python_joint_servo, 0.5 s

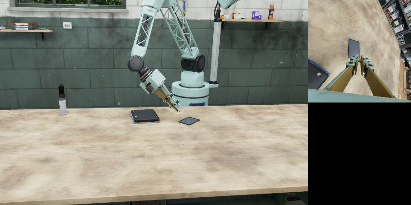R joints 55 39 119 44 59 -31, 503 -324 102, 28 65 -71, 77 29 57, 8. Torso joints 11. Base. Camera 1873 -915 580, -91 30 -29, 31 95 2
arm.servo_j([0.958, 0.674, 2.076, 0.770, 1.033, -0.544])
arm.gripper.move(0.008)
torso.move(0.011)
base.move(0.000, 0.000, 0.000)

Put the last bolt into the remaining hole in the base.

arm.servo_j([1.044, 0.576, 2.278, 1.123, 0.829, -0.735])
arm.gripper.move(0.006)
